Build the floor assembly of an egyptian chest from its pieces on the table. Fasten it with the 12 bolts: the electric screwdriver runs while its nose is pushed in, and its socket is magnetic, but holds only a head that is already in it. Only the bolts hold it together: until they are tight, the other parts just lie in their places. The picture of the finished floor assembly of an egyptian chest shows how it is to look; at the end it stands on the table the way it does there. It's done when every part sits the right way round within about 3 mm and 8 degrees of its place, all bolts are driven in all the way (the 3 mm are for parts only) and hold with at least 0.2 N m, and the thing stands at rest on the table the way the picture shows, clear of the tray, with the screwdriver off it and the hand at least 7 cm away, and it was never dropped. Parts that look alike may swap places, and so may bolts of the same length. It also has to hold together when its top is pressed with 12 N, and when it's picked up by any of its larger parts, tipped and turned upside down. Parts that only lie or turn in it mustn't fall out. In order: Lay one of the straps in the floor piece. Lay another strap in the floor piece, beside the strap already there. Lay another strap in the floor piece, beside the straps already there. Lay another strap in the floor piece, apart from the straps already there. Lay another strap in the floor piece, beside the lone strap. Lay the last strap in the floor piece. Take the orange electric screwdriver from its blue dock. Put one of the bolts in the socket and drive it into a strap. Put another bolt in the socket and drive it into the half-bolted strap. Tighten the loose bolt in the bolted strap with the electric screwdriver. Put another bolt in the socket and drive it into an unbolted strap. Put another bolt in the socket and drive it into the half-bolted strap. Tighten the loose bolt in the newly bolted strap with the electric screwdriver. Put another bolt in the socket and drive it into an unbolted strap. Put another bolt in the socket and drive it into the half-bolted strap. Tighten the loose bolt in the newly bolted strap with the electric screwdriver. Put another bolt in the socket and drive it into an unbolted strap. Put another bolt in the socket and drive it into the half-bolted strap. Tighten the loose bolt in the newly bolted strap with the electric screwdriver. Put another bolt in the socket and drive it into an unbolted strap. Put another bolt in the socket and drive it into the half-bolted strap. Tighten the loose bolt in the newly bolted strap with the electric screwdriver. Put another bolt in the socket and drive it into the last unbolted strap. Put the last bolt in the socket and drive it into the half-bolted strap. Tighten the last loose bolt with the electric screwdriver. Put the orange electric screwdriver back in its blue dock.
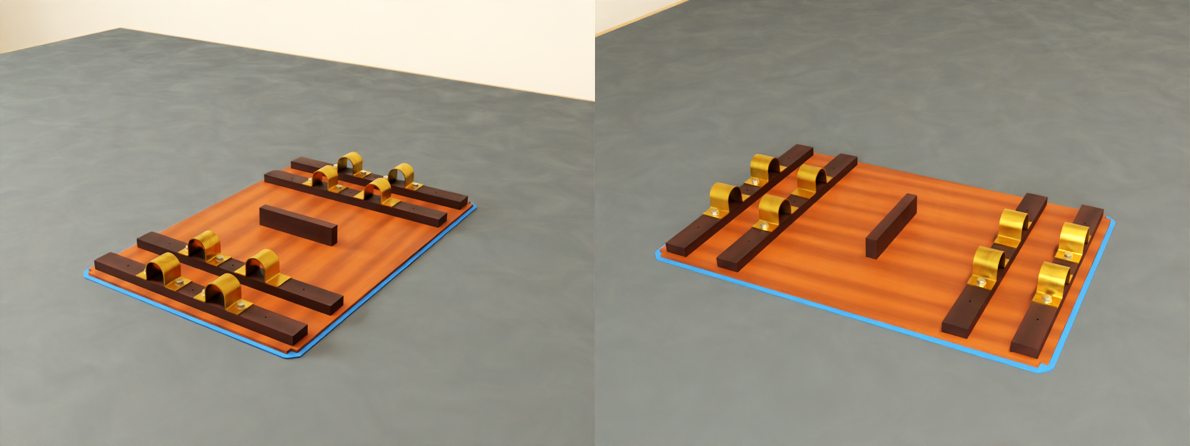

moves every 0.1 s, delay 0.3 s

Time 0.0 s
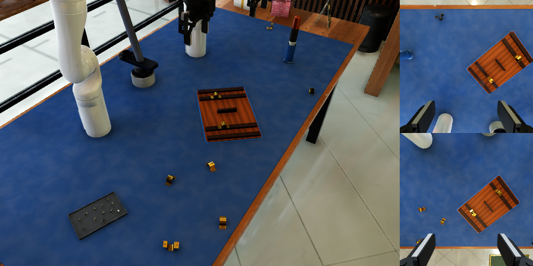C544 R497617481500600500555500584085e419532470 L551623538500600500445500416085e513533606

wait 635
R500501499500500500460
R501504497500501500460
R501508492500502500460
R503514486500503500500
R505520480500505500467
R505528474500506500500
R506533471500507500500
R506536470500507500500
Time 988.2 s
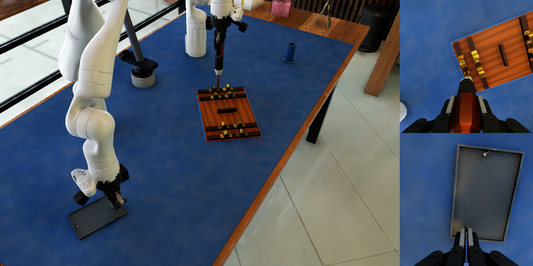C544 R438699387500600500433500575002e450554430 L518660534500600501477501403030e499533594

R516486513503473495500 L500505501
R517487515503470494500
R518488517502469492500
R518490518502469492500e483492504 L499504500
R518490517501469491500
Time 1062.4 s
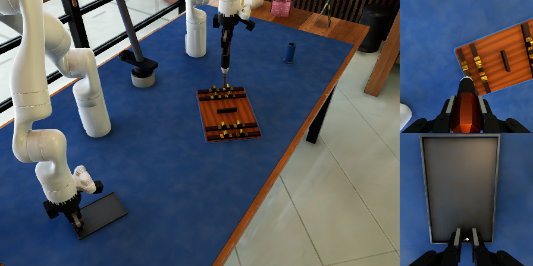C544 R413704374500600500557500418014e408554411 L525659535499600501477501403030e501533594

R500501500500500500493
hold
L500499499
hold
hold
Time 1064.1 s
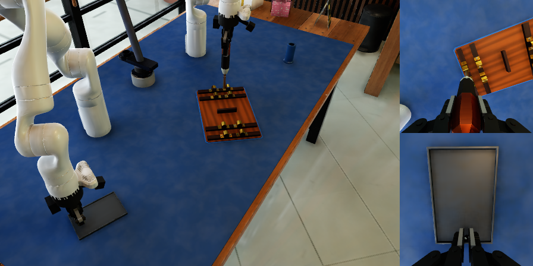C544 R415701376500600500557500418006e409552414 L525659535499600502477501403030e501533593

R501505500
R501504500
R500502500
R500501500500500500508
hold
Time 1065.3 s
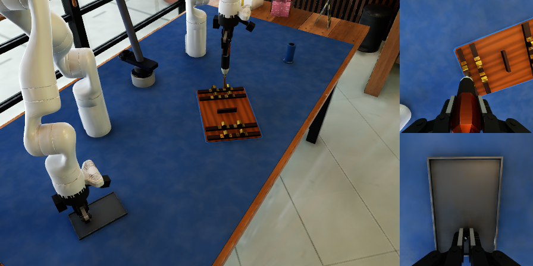C544 R417703379500600500557500418009e411553413 L525659535499600501477501403030e501533593

hold
hold
R500499500
R500498500
R499496499500501500500
R497495499500502500494
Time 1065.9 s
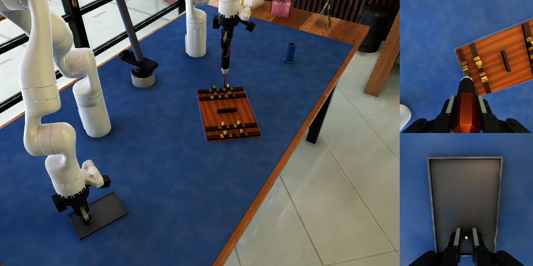C544 R417703379500600500557500418014e411553413 L525659535499600501477501403030e501533593

R495494497500505500500
R494494497501507500500
R494495495500508500500
R494497496500508500500
R495499497500507500500
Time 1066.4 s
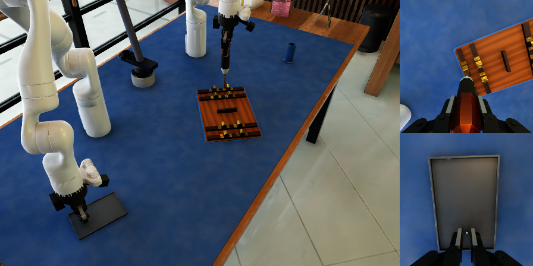C544 R416701378500600500554500416006e410551414 L525659535499600501477501403030e501533593

R496500498500505500500
hold
R499500500500501500500
hold
hold
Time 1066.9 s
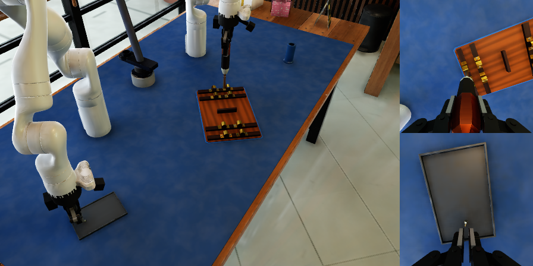C544 R414700376500600500543500410007e410551415 L525659535499600501477501403030e501533593

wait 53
R500501500
R500503500500501500500
R500505501 L500500499
R500506502500501500500 L500501499
R500507502500501500500 L500502500
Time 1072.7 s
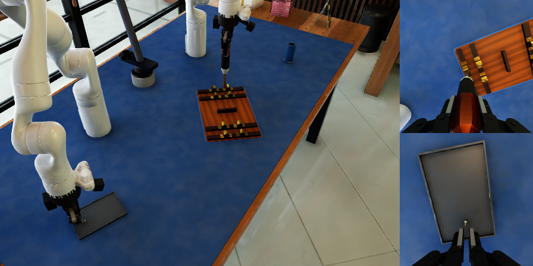C544 R413700376500600500542500409007e410551415 L525659535499600501477501403030e501533593

R500507501
R500505500 L500501501
R500503500
hold
L500501500
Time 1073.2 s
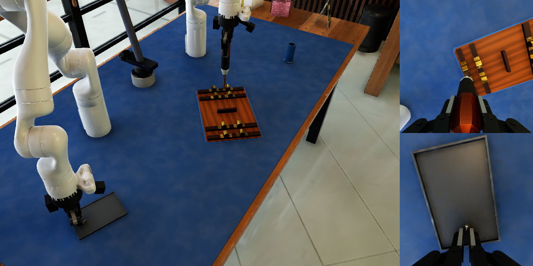C544 R413703377500600500541500409007e410553412 L525660535499600501477501403030e501533593

R500501501500500500495
hold
hold
hold
hold
hold
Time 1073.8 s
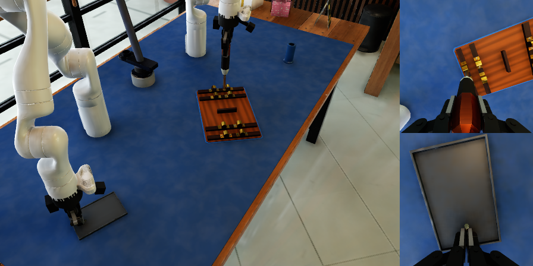C544 R413703377500600500541500409002e410553412 L525660535499600501477501403030e501533593

R500499500
R500496501
R500491500
R500489499
R500491499
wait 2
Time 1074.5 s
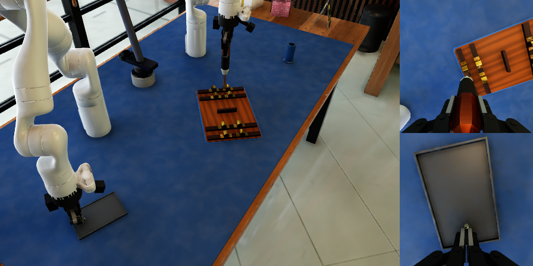C544 R413702377500600500541500409002e410552414 L525660535499600501477501403030e501533593

R500500500
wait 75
R501499500
R503496502 L500503500
R506492504501499499500 L500505500
R511490509502499498500 L500506500e497501494
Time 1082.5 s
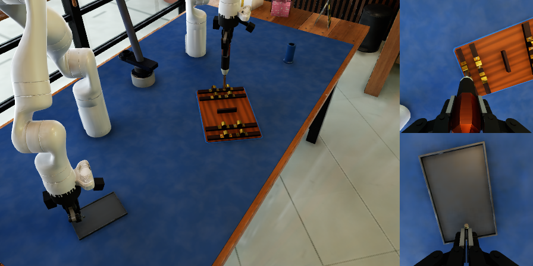C544 R413699377500600500541500409002e410551415 L525660535499600501477501403030e501533593

R517488514503498496500e501493511
R524485519504497495500 L499504501
R530483523506496494500
R536483526507496493500
R539485528507496492500 L500503500
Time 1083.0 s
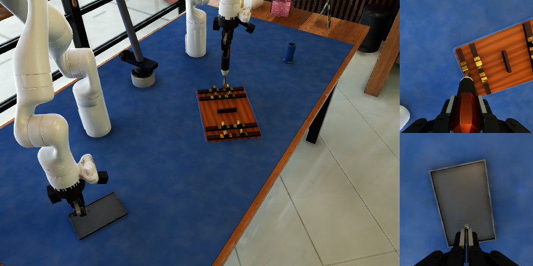C544 R418695381503600502542501409002e410548419 L525661535499600502477501403030e501534592

R540487529506495491500
R541489530507495491500
R542490530507496491500
R542491531507495490500
R541492532506495490500
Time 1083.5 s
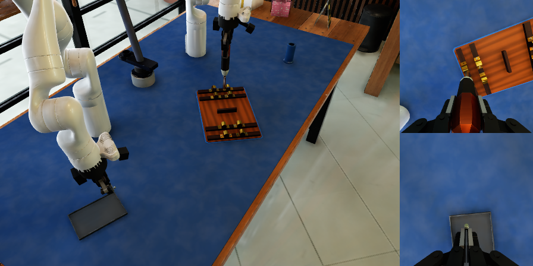C544 R436687395514598513550505413002e409544426 L525661535499600502477501403030e501534592

R540494533506496490500 L499502500
R541497532506496490500 L499500500
R541499531506496490500 L500498500
R542500531506496489500
R542501530506496489500 L500500500
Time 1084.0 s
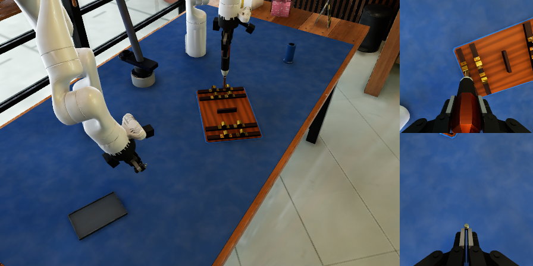C544 R458683411528592526558506419002e409544427 L525661535499600502477501403030e501534592

R540503530506496490500
R537504529505497491500e507515479
R533503527503497492500
R527503523502498494500
R519503518502499496500
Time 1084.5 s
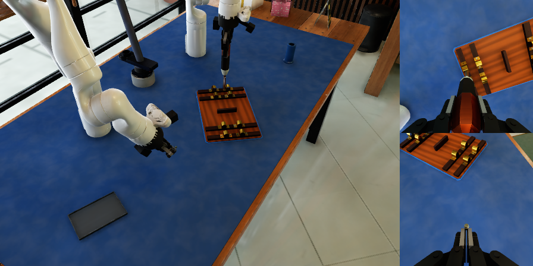C544 R479683428540583538565504424002e411549418 L525660535499600501477501403030e501534592

R512502513
R507501507
R504500504
hold
hold
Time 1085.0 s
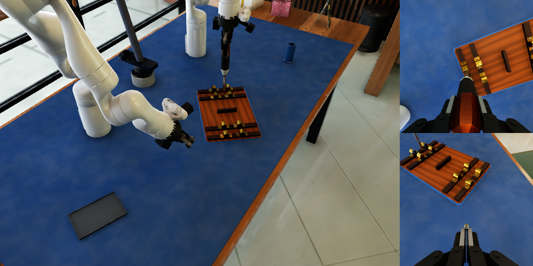C544 R492684439546577543568501426002e415554411 L525660535499600501477501403030e500534592

hold
hold
hold
hold
hold
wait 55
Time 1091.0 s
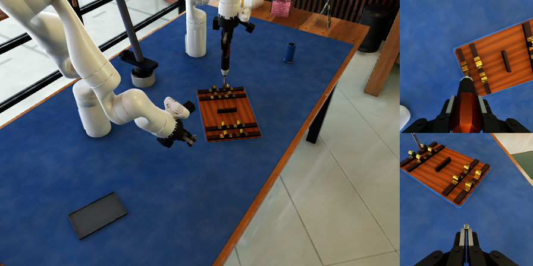C544 R493684440546577543567501426002e415555411 L525660535499600502477501403030e501534592

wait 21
L499501500500500499500
L497501498502500497500
L493501495504500495500
L488502491507500492500
L483503488509500488500
L480505485511500486500e476512461
L480507485511500485500
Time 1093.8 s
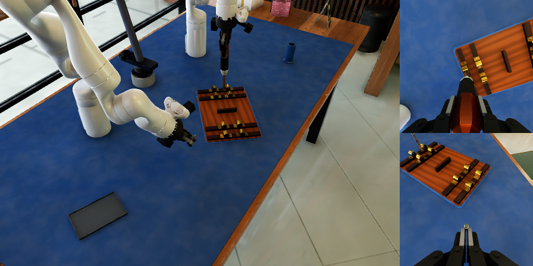C544 R493684440546577543567501426002e415555411 L523660534503600504477505403030e500534590

L480508485511500485500
L479510484512500484500
L480511485511500485500
L482511487510500486500
L486509490508500489500
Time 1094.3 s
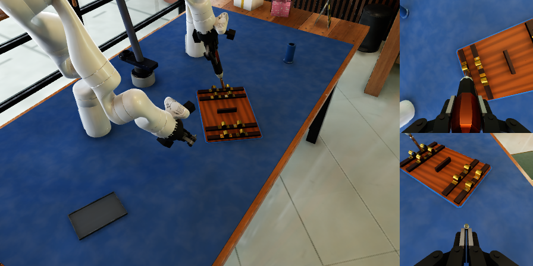C544 R493684440546577543567501426002e416555411 L513663526527594522481528406030e488541571

L490507492506500492500
L494501495503500495500
L496495497
L498491498
L498492498
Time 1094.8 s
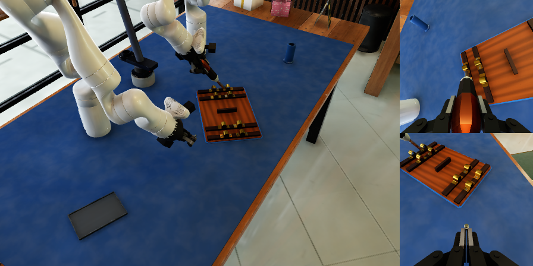C544 R493684440546577543567501426002e416555411 L504668519546581537489547412030e473555551

L499495499501500500500
hold
L500499500
hold
hold
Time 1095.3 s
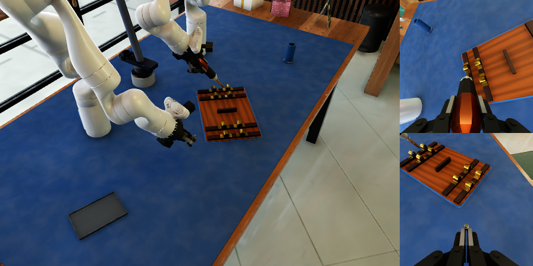C544 R493684440546577543567501426002e415555411 L503665518547580538490548413030e472556551

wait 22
L500498500
L499496500
L499491498499500500500
L499487495498499502500
L500480491495498504500
L503475486492497507500e514484517
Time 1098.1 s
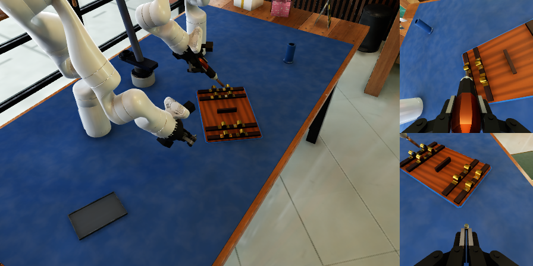C544 R493684440546577543567501426002e415555411 L503665518547579538490548413030e472556551

L505470481488496510500
L509468477486494514500
L511468473483493517500
L514471470481492519500
L516476469480492520500
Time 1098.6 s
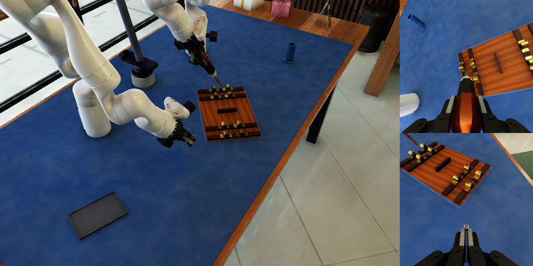C544 R493684440546577543567501426002e415555411 L503654512537588530489536407030e478549558

L517481470481491520500
L516486471483492520500
L515491471484492520500
L514496472485492520500e525501502
L512500474486493519500
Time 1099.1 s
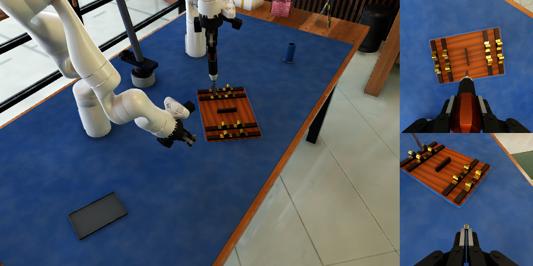C544 R493684440546577543567501426002e415555411 L511641497503600501497501400030e496540571

L512505475488494518500
L511507475488494518500
L509511475489494519500
L507513475489494519500
L505515476491495517500
